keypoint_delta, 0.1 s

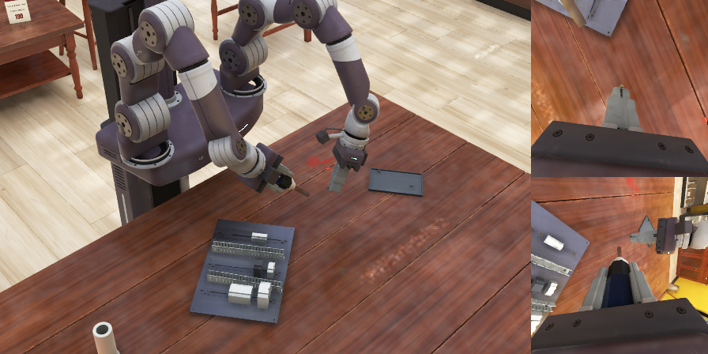R 43 1000 1198, 52 73 44, 54 -68 49, 33. L 186 1126 1324, -29 93 -23, -14 20 97, 2. Base. Camera 1218, 0 64 77, 100 -1 0

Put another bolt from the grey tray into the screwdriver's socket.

R500503507522476516487519483 L490499495495496494499500503
